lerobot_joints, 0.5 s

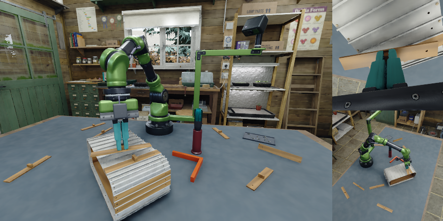R joints 18 33 25 81 -31 72 -44, 510 11 166, 13 8 -99, -52 86 0, 7. Camera 864 198 366, -95 -17 -26, -18 98 0
{"j1.pos": 17.7, "j2.pos": 32.5, "j3.pos": 25.2, "j4.pos": 80.8, "j5.pos": -30.7, "j6.pos": 72.3, "j7.pos": -43.7, "grip.pos": 7}

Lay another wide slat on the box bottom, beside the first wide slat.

{"j1.pos": 20.5, "j2.pos": 32.6, "j3.pos": 29.5, "j4.pos": 85.6, "j5.pos": -29.0, "j6.pos": 68.2, "j7.pos": -56.2, "grip.pos": 0}
